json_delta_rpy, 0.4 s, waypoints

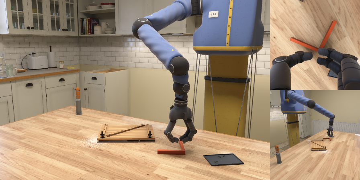R 804 -7 65, 0 0 -100, -77 64 0, 12, tips 0 -18 159, 15 17 160, -15 16 160. Base. Camera 1840 395 523, -83 -52 -19, -53 85 0

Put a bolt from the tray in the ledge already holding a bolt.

{"arm": {"position": {"x": -19.1, "y": 44.5, "z": -9.2}, "rotation": {"roll": -0.3, "pitch": 0.1, "yaw": -31.8}, "thumb": {"thumb_x": 0.0, "thumb_y": 0.1, "thumb_z": 0.0}, "index": {"index_x": 0.0, "index_y": 0.1, "index_z": -0.1}, "middle": {"middle_x": 0.0, "middle_y": -0.3, "middle_z": 0.3}}, "base": {"forward": 0.0, "left": 0.1, "turn_left": 0.0}}
